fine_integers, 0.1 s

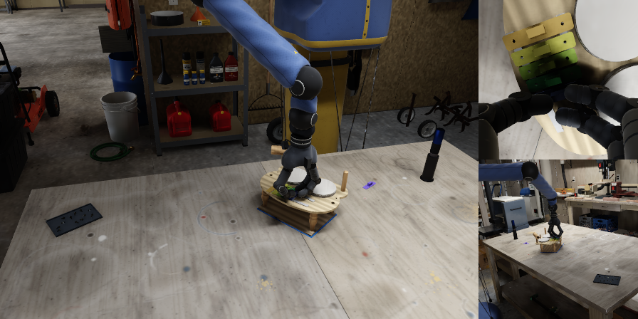R 762 -446 100, 0 0 -100, -23 97 0, 7, tips 0 -17 159, 15 16 161, -15 7 159. Base. Camera 1686 -843 793, -84 20 -50, 23 97 0
76229,-44640,9966,-3573,31176,17,665,0,-1729,15867,1517,1622,16061,-1517,749,15904,0,0,0

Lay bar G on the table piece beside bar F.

76055,-44665,9982,-3811,31153,29,0,0,-1465,15733,1517,1243,15923,-1517,739,15910,2,-4,-1
